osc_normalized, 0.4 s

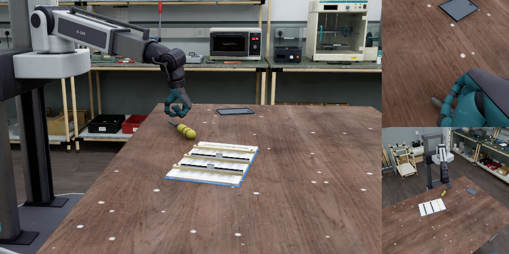R 544 -211 795, -50 -3 -87, 76 47 -45, 0, tips 19 44 102, 20 55 102, 7 32 72, -8 29 66, -17 31 58. Base. Camera 745 -1701 1165, -8 96 -26, 100 8 0

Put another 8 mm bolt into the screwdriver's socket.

[-0.034, 0.062, -0.011, -0.070, 0.107, -0.001, 1.00, 0.000, 0.000, 0.000, 0.000, 0.000, 0.000, 0.000, 0.000, 0.000, 0.000, 0.000, 0.000, 0.000, 0.000, 0.000, 0.000, 0.000, 0.000]
